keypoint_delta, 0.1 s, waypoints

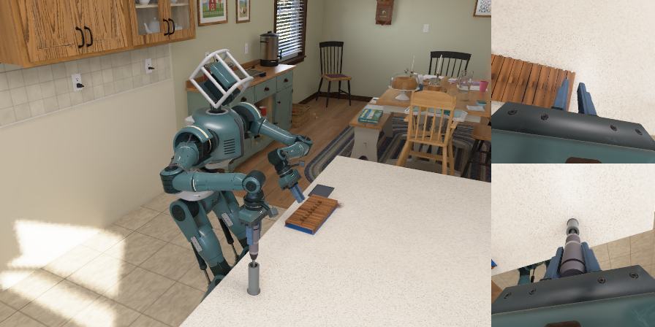R 24 766 1176, -1 100 0, -56 0 -83, 32. L 233 830 1579, 50 81 -30, -53 1 -85, 18. Base. Camera 985, 0 39 92, 100 0 0

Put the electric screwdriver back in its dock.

R499526501483500473519500526 L500500501499501500499501500 B500500500
